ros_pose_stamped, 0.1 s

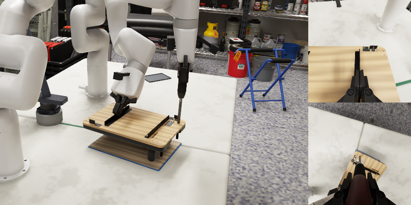R 521 -22 280, 4 2 -100, 26 -97 -1, 33. L 307 -40 125, -15 -70 -70, -98 21 1, 1. Camera 670 -1010 610, -22 89 -40, 96 26 5
right_pose: {position: {x: 0.5211, y: -0.0223, z: 0.2800}, orientation: {x: -0.991, y: -0.131, z: -0.019, w: 0.006}}
right_gripper: {position: 0.0334}
left_pose: {position: {x: 0.3066, y: -0.0403, z: 0.1249}, orientation: {x: 0.583, y: -0.715, z: 0.239, w: 0.303}}
left_gripper: {position: 0.0012}

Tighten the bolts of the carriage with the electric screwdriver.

right_pose: {position: {x: 0.5209, y: -0.0223, z: 0.2817}, orientation: {x: -0.991, y: -0.131, z: -0.018, w: 0.005}}
right_gripper: {position: 0.0000}
left_pose: {position: {x: 0.3084, y: -0.0397, z: 0.1240}, orientation: {x: 0.586, y: -0.713, z: 0.239, w: 0.303}}
left_gripper: {position: 0.0000}
